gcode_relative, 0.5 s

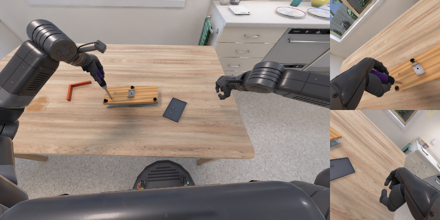R 441 -286 143, 0 0 -100, 100 0 0, 2, tips 18 34 107, 18 60 108, 7 43 74, -10 40 66, -21 39 60. L 517 266 205, -7 3 -100, -99 -13 7, 22, tips 15 -28 123, 23 -64 125, 5 -66 124, -10 -43 56, -22 -42 50. Base. Head -3 53. Camera 107 -5 557, 53 -4 -85, -6 -100 0

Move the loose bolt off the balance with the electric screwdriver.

T1 G91 G1 X0.0 Y0.0 Z0.0 A0.0 B0.0 C0.0 S2.7
T2 G91 G1 X-26.5 Y-0.8 Z5.3 A0.0 B0.0 C0.0 S7.2
T2 M100 (index) 0.7 -1.1 0.9
T2 M100 (middle) 0.8 0.0 1.0
